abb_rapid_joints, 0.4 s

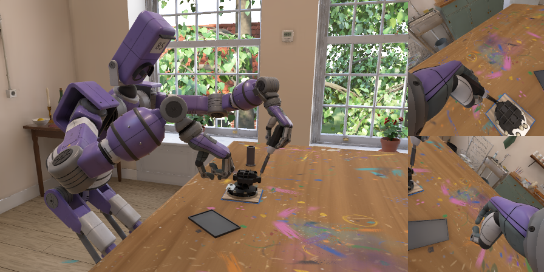R joints 86 58 -29 106 66 -86 17, 561 -288 943, 1 1 -100, 96 26 1, 0, tips 18 36 107, 18 58 108, 6 43 74, -10 40 66. L joints 117 26 -59 66 75 -85 25, 656 100 959, -27 -18 -95, -94 28 21, 20, tips 14 -29 124, 24 -66 125, 6 -63 125, -10 -43 56. Torso joints 316. Base. Camera 816 -1068 1256, -34 91 -22, 94 34 -1
T_ROB_R: MoveAbsJ [86.4,58.0,-29.1,106.3,66.2,-85.6,16.6], vmax, fine, tool0;
T_ROB_R: g_MoveTo 0.0;
T_ROB_R: Set_thumb [18.0,36.2,106.9];
T_ROB_R: Set_index [18.2,58.5,108.4];
T_ROB_R: Set_middle [6.1,43.4,73.9];
T_ROB_R: Set_ring [-10.0,40.1,66.1];
T_ROB_L: MoveAbsJ [116.8,26.1,-59.1,65.9,75.4,-84.9,24.5], vmax, fine, tool0;
T_ROB_L: g_MoveTo 20.4;
T_ROB_L: Set_thumb [13.8,-29.3,123.8];
T_ROB_L: Set_index [23.9,-66.4,125.0];
T_ROB_L: Set_middle [5.8,-63.1,124.9];
T_ROB_L: Set_ring [-10.3,-43.2,55.8];
Set_torso [315.9];
Set_base [0.0,0.0,0.0];

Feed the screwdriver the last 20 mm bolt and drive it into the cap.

T_ROB_R: MoveAbsJ [86.1,58.1,-29.1,106.4,66.1,-85.4,16.6], vmax, fine, tool0;
T_ROB_R: Set_thumb [17.9,36.2,106.9];
T_ROB_R: Set_index [17.9,58.1,108.2];
T_ROB_R: Set_middle [6.5,43.3,74.6];
T_ROB_R: Set_ring [-10.0,40.2,65.5];
T_ROB_L: MoveAbsJ [117.3,27.5,-61.1,69.6,74.4,-83.5,26.4], vmax, fine, tool0;
T_ROB_L: g_MoveTo 5.6;
T_ROB_L: Set_thumb [19.0,-59.3,111.9];
T_ROB_L: Set_index [21.1,-47.6,118.1];
T_ROB_L: Set_middle [6.3,-53.3,120.8];
T_ROB_L: Set_ring [-10.3,-43.3,55.8];
Set_torso [317.2];
Set_base [-0.1,-0.1,0.0];
